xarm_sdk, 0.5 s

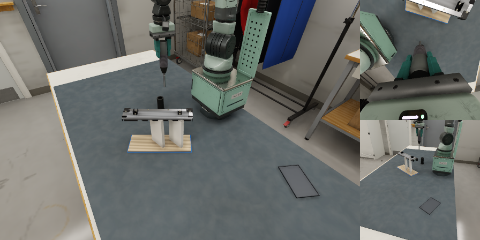R 299 -75 1148, 1 1 -100, 99 -15 1, 37. Camera 703 676 1482, -42 -64 -65, -84 55 0
arm.set_servo_cartesian([299.1, -74.9, 1148.3, 179.5, -0.8, 81.5])
arm.set_gripper_position(334)

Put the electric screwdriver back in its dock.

arm.set_servo_cartesian([283.8, -156.9, 1063.0, 179.8, -0.2, 81.4])
arm.set_gripper_position(246)
